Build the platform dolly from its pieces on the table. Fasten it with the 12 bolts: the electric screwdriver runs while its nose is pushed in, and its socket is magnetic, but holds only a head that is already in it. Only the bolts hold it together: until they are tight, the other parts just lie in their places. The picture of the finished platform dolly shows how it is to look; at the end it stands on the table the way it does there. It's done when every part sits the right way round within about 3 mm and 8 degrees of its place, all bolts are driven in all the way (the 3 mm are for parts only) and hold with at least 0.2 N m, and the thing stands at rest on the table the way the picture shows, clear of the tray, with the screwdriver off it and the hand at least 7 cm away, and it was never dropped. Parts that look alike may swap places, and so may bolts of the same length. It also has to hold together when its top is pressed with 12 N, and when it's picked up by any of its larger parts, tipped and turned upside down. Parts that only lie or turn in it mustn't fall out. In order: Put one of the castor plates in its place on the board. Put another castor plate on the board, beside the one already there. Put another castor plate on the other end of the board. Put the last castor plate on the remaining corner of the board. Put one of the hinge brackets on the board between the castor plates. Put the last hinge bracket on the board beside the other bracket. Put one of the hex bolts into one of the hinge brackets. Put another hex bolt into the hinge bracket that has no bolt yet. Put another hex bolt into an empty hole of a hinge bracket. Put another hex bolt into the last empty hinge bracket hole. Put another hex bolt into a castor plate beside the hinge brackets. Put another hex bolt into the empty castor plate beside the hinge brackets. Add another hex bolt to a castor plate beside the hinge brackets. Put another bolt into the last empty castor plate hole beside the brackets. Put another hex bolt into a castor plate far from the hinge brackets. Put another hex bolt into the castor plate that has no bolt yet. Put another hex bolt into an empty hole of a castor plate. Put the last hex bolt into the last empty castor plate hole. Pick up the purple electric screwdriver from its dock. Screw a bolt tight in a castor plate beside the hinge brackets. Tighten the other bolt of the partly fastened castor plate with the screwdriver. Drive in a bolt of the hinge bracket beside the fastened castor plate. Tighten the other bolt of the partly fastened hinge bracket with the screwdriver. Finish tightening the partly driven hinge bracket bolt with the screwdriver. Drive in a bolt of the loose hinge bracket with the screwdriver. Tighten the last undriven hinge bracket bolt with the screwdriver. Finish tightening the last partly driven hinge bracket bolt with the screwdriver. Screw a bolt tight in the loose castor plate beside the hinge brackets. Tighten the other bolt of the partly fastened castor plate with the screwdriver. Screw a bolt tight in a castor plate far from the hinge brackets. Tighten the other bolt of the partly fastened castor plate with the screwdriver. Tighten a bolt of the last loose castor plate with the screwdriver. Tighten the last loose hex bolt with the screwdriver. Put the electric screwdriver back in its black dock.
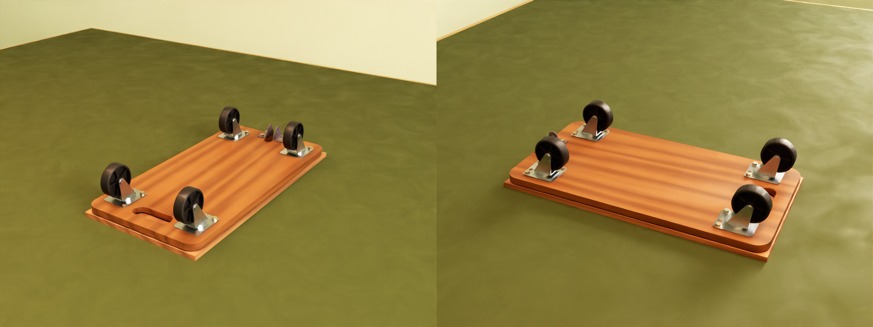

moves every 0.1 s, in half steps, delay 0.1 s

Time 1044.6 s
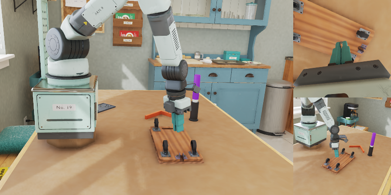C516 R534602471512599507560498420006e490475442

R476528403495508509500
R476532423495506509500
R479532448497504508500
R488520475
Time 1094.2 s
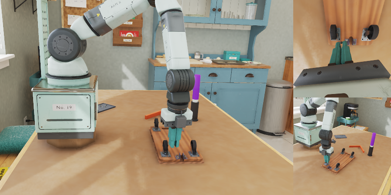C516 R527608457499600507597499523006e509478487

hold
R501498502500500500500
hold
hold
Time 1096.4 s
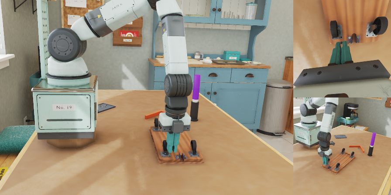C516 R526610457499600507598500521006e510479486

R497524508
R498518505
R500512504
R501508502
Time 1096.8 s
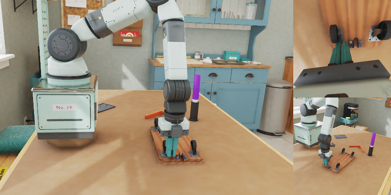C516 R526614458499600507598500521006e511481485

R501506502
R502504499
hold
R502502499
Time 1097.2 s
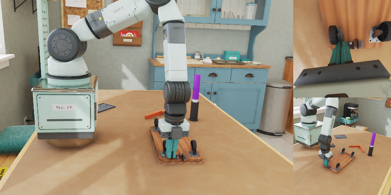C516 R526615458499600507598500521006e512482485

hold
R502500499
hold
hold
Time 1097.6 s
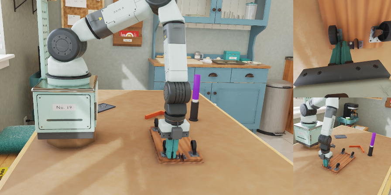C516 R526615458498600507598500521006e512482485

R502500499
R502502499
R502504499
R502504499
hold
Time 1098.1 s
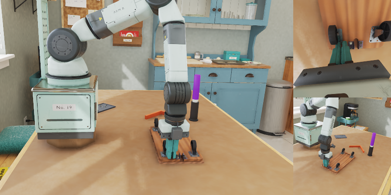C516 R526615458498600507598500521006e512483484

hold
hold
hold
hold
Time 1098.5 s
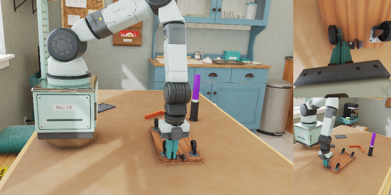C516 R526615458498600507598500521006e512483484

hold
hold
R502504499499500498514
R502504499499500498505
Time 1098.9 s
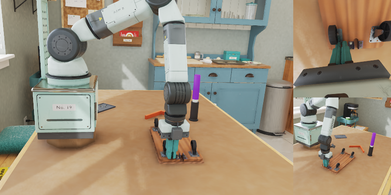C516 R526615458499600507598500521011e512483484

hold
hold
hold
hold
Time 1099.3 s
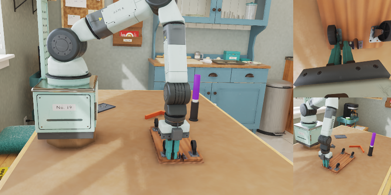C516 R526616458499600507598499521011e512483484

hold
hold
hold
hold
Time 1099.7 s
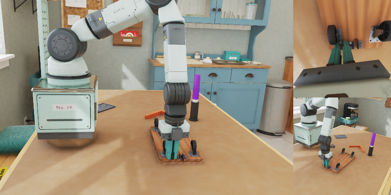C516 R526616458499600507598499521011e512483484

hold
hold
hold
hold
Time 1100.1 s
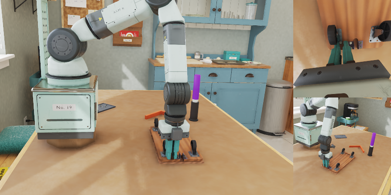C516 R526616458499600507598499521011e512483484

hold
hold
hold
hold
